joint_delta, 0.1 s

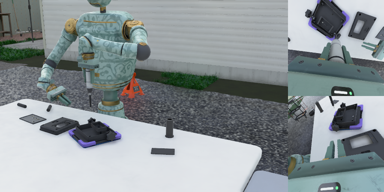R joints 22 33 -48 94 110 -59 -48, 375 -34 124, 0 88 -47, 98 -8 -15, 11. L joints 74 41 -72 115 122 -125 111, 410 167 293, 1 0 -100, -5 -100 0, 34. Torso joints 409. Base. Camera 1780 1328 742, -82 -49 -29, -51 86 -1

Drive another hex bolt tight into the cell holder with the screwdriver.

R532607450638309523832500 L473543538477497490348466 B500500500
